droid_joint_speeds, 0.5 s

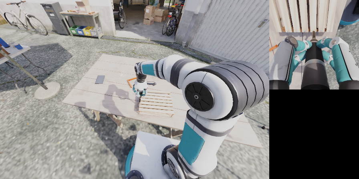R joints -33 14 112 -1 56 -99, 453 256 983, -2 -2 -100, -68 73 -1, 29, tips 0 -22 145, 22 -7 145, 13 18 145, -13 18 144, -21 -6 145. Torso joints 637. Base. Head 13 51. Camera 16 205 1577, 61 14 -78, 22 -97 0

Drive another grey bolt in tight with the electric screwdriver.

[0.02, 0.00, 0.00, 0.00, 0.00, -0.02, 0.92, 0.000, 0.000, 0.000, 0.002, -0.001, 0.001, 0.000, 0.000, 0.000, 0.000, 0.000, 0.000, 0.000, 0.000, 0.000, 0.000, 0.000, 0.000, 0.000, 0.00, 0.00]
